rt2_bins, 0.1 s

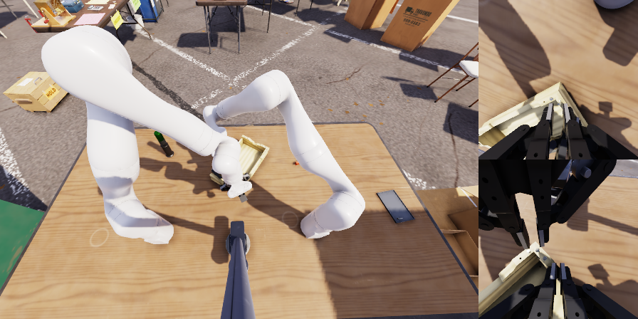R 266 43 840, -68 -12 -72, -18 98 0, 5. L 221 2 873, 14 -7 -99, -39 91 -12, 14. Camera -90 -2 1573, 54 -2 -84, -3 -100 0

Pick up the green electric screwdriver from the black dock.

0 128 128 128 128 128 128 232 125 128 133 128 128 128 211
